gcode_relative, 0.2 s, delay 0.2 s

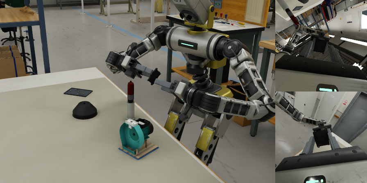R 447 98 321, -15 98 -10, 76 18 63, 46. L 455 157 294, 15 -99 7, 76 16 63, 56. Base. Camera 1278 920 724, -62 -68 -38, -74 67 1

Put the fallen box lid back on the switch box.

T1 G91 G1 X3.8 Y0.5 Z-11.9 A-5.9 B2.6 C-1.4 S40.1
T2 G91 G1 X-8.4 Y20.5 Z-11.1 A6.1 B-0.8 C-0.3 S56.1
